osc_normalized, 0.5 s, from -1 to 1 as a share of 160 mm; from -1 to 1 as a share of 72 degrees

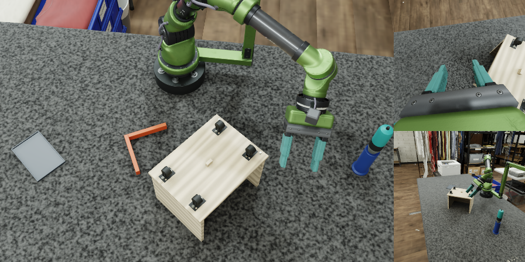R 429 349 263, 65 -5 -76, 2 -100 9, 60. Camera 894 192 1108, -52 -8 -85, -13 99 -1

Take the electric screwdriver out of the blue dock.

[-0.467, 0.609, 0.026, 0.051, -0.091, 0.213, -0.28]
